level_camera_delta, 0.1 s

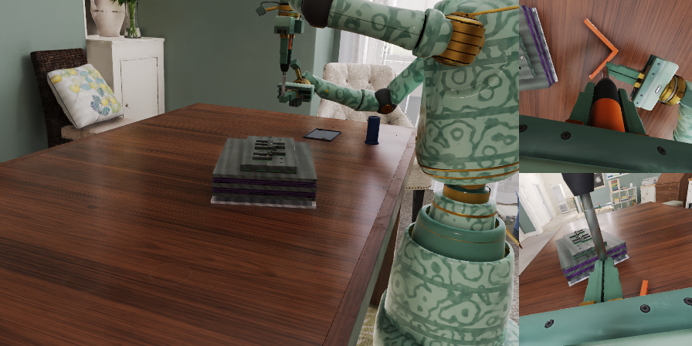R 85 241 1468, -44 10 -89, -90 0 44, 1. L 83 121 1460, -1 100 -1, 36 1 93, 30. Base. Camera 391, 1 31 95, 100 -4 0

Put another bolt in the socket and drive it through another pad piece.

R500503500499500500499 L501502500500500499470 B500500500
